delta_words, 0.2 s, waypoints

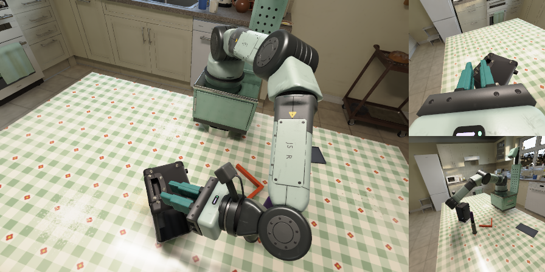R -34 385 216, -84 34 43, 45 -2 89, 19. Camera 651, 6 70 71, 100 -9 0

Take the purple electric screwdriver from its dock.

R right 80 up 30 tipnear 11 tipright 21 open 25
